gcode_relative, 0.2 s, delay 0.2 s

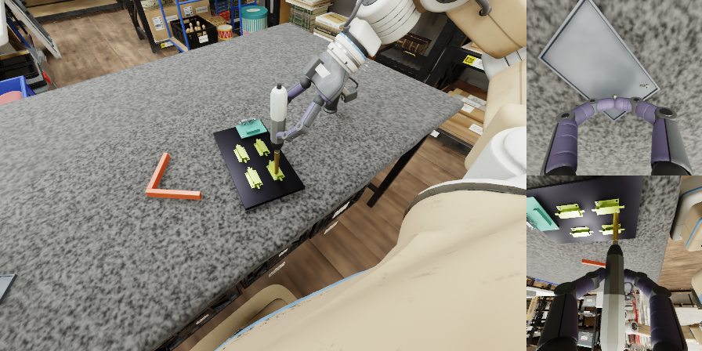R 348 -275 179, 24 59 -77, -92 38 1, 20, tips 0 -18 146, 0 18 145. L 464 320 18, 1 0 -100, 96 28 1, 0, tips 0 7 130, 0 -6 130. Base. Head -37 52. Camera 98 -46 462, 49 -37 -79, -60 -80 0

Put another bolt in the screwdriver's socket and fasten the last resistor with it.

T1 G91 G1 X0.0 Y0.0 Z0.0 A0.0 B0.0 C0.0 S5.1
T2 G91 G1 X0.5 Y0.1 Z-0.2
